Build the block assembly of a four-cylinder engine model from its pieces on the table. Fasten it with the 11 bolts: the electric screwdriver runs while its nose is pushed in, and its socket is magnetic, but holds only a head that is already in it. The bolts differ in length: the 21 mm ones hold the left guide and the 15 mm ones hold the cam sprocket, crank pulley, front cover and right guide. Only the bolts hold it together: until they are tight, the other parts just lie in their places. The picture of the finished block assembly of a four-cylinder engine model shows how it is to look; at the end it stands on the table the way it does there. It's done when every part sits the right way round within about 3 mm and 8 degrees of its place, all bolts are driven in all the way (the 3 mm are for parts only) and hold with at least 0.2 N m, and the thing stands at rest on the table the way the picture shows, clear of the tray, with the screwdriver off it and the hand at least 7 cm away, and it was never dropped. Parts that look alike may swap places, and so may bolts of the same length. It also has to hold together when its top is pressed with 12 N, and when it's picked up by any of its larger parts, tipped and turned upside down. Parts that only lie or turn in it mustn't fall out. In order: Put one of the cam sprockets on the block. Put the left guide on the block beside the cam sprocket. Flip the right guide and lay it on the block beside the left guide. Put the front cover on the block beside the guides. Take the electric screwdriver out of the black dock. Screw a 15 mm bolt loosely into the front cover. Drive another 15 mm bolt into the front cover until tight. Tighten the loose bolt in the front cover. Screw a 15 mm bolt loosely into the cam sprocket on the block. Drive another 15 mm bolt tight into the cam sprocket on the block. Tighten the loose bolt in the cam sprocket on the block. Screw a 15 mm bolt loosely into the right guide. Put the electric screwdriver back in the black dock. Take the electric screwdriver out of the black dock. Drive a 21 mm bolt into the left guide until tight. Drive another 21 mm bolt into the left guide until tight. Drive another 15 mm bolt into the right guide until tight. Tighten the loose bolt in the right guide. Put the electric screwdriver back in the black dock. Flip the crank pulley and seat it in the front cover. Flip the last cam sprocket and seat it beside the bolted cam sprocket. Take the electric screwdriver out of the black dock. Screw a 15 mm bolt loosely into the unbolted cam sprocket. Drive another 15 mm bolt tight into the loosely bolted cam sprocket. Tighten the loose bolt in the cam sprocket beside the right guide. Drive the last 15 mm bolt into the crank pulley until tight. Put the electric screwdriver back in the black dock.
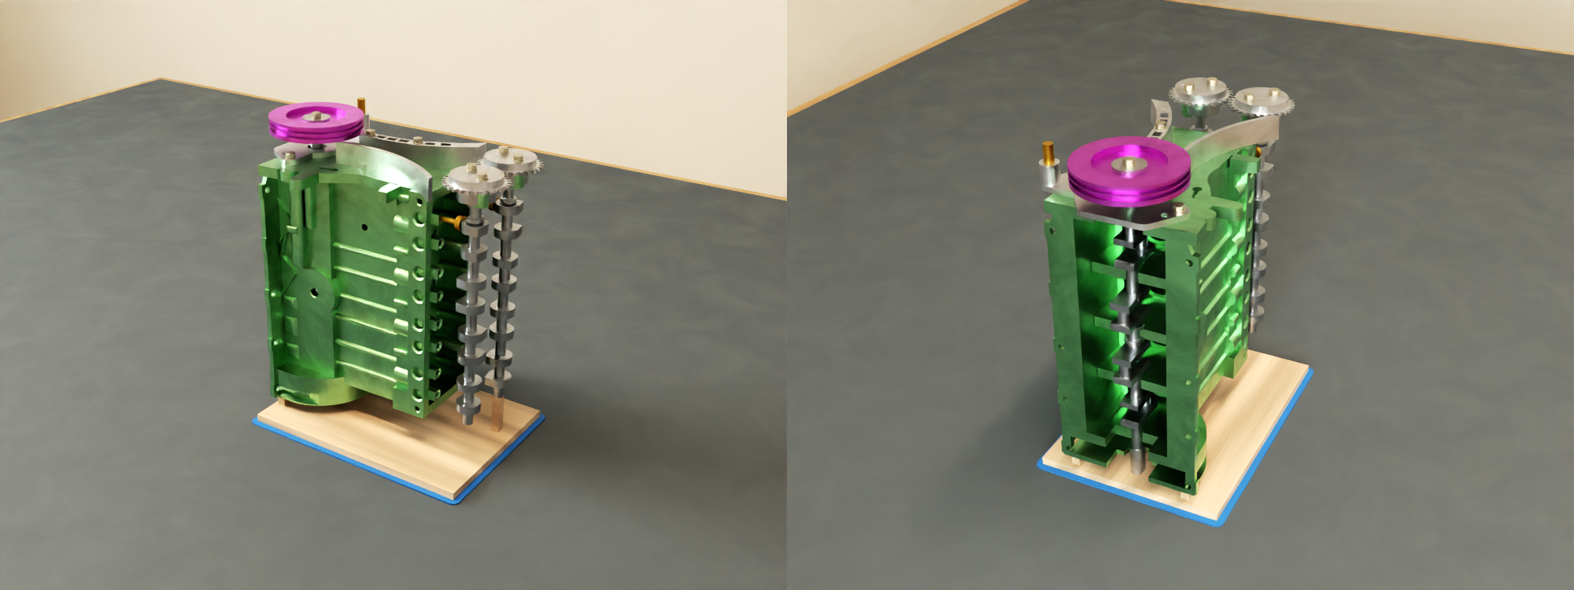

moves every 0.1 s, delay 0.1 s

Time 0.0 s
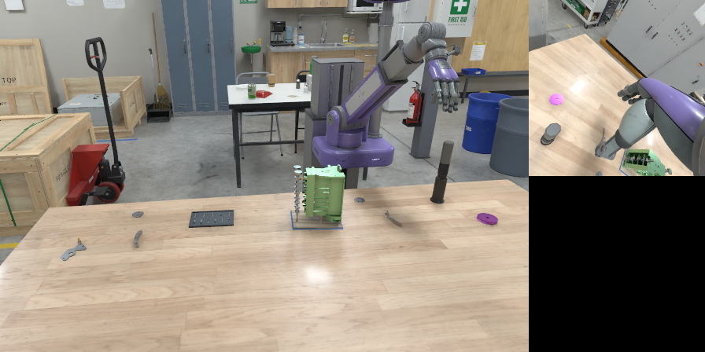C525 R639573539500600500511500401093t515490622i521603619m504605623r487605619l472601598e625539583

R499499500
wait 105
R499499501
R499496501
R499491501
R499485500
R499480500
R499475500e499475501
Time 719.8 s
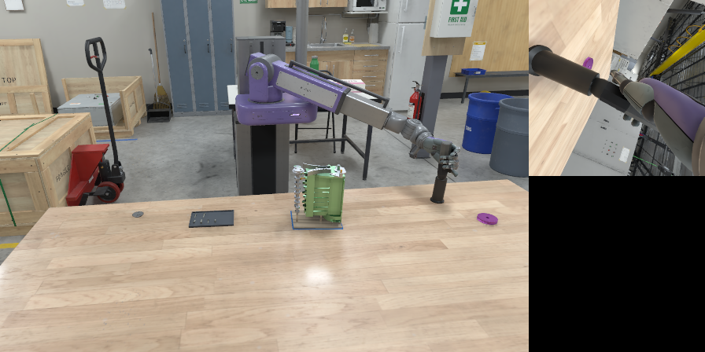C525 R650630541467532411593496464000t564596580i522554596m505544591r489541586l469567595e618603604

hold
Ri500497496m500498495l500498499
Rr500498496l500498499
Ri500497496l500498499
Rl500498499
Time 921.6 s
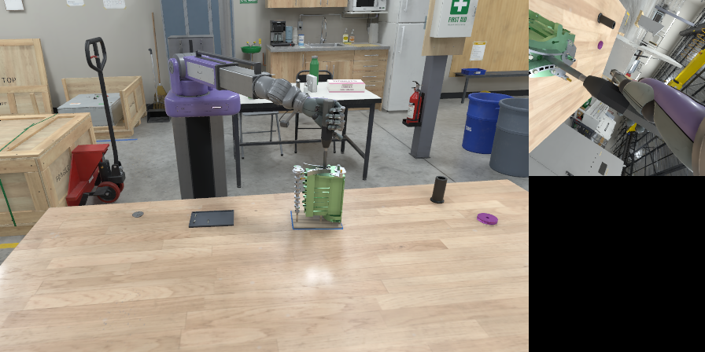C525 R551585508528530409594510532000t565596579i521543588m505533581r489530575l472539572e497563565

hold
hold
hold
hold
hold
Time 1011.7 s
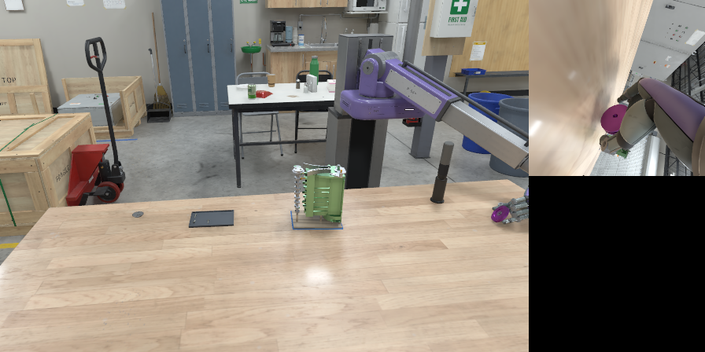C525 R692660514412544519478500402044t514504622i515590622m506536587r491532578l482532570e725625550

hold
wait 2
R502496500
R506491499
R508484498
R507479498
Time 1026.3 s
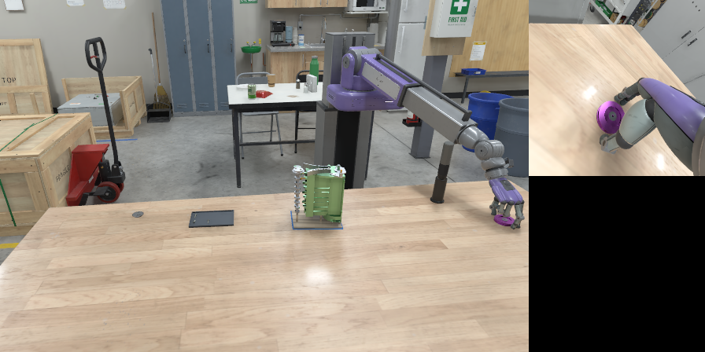C525 R695663514500600501527501404070t515505622i523590623m506590623r491532578l482532570e675605562

Ri500495500
Ri500494500
Ri500493500m500495500
Ri500493500
Rt500505500i500498500m500495500
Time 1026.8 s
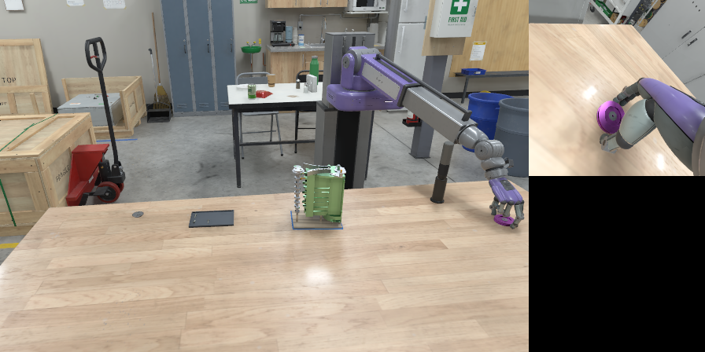C525 R695663514500600501527501404064t515506622i523582623m506588623r491532578l482532570e675606562

hold
Rt500506500m500495500
Rt500506500
Rt500506500m500495500
Rt500507499m500495500
hold
Rt500502500m500495500
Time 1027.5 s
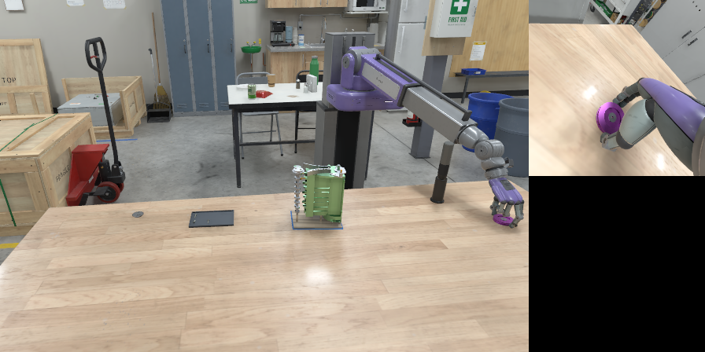C525 R695663514500600501527501404058t515509622i523581623m506584623r491532578l482532570e675605562

hold
Rm500495500
Rm500495500
hold
Rm500495500
hold
Rm500494499
hold
Rt500502499m500499499
Rt500510499i500495500m500496499r500499498l501500499
Rt501518498i500491500m500492499r500499496l501499497
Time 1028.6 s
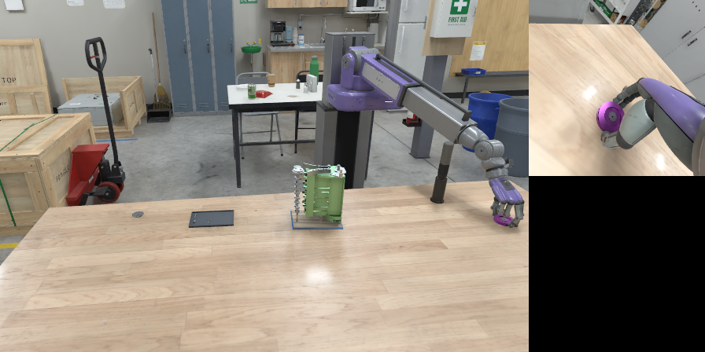C525 R695663514500600501527501404056t515510622i523582623m506581623r491532578l482532570e675605562

Rt502524496i499488500m500488498l502499496
Rr500499496l502499496
Rt502524495i499488499r500499496l502500496
Rm500489498r500499496l501499496
Rr500499496l501499496
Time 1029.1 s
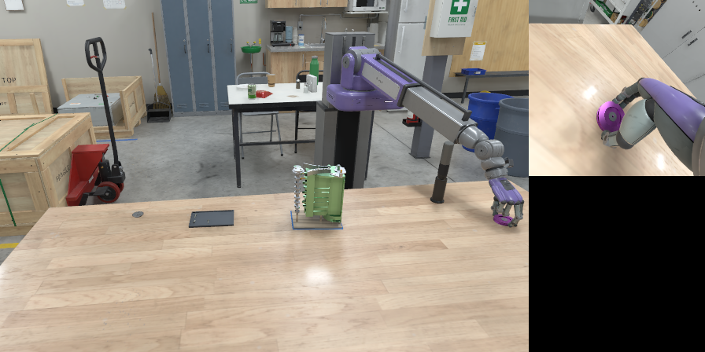C525 R695663514500600501527501404053t515512622i524580623m506580623r492530573l484530563e675605562

Rm500488498r500499496l501500496
R499500500r500499496
R499498500r500499496
R499496500r500499496l500500498
R499494501r500500496
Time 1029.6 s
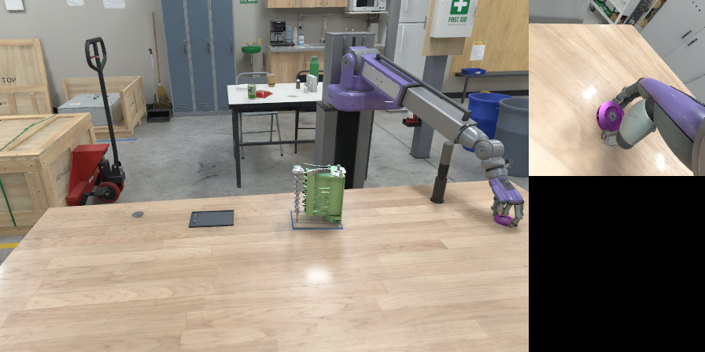C525 R695663514500600501527501404053t515513622i524581623m506580623r492529567l484530559e675605562

R499493501r500500496l500501499
R499493501l500501499
R499493501i498487499r500500497
R499494501
hold
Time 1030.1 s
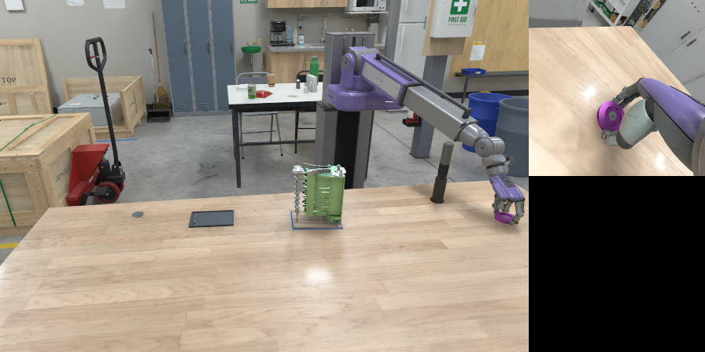C525 R695660514500600501527501404053t515513622i524581623m506580623r492529564l483531556e675603562

R499498501
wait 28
Rt501522495
R499498501
R498492501m501488497
R495485502501500502500
R488478503502498505500
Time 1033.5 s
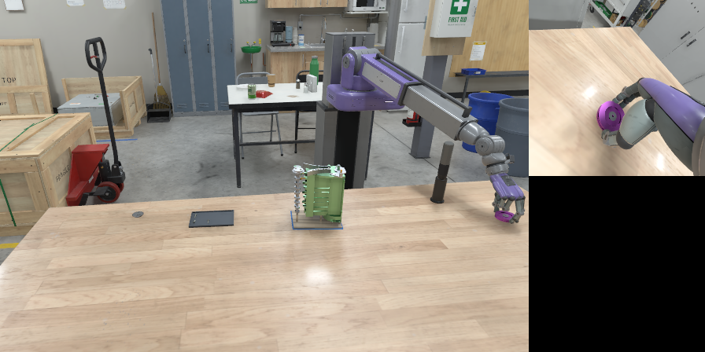C525 R695658514499600501527502404053t515513622i524581623m507580623r492529564l483531556e675601562

R480473505504497509500
R471470506506496510500
R465471506507496511500
R461472506508496509500
R459474507509497507500
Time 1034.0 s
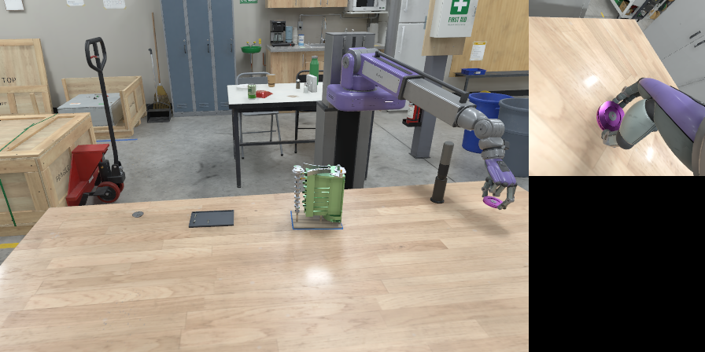C525 R680644517483598510532515406053t515513622i524581623m507581623r492529564l483531556e668586560

R459476507510497504500
R458478506510497502500
R457480504510497499500
R456482502509497497500
R454483500508497495500
